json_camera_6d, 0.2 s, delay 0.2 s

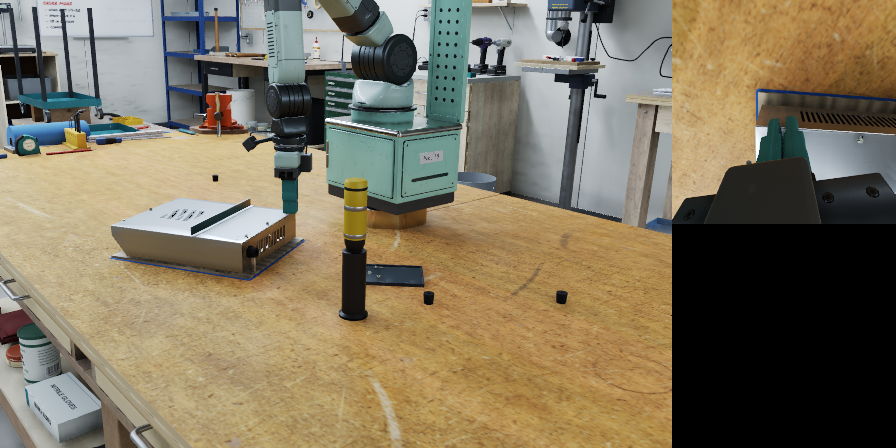R -97 -36 1406, 0 96 29, -10 29 -95, 6. Camera 1217, 1 -96 -29
{"arm": {"position": [-0.097, -0.036, 1.406], "rotation": [0.995, 0.030, -0.091, -0.096, 0.286, -0.954], "gripper": 0.006}}

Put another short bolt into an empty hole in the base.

{"arm": {"position": [-0.096, -0.034, 1.407], "rotation": [0.995, 0.031, -0.092, -0.097, 0.285, -0.953], "gripper": 0.000}}
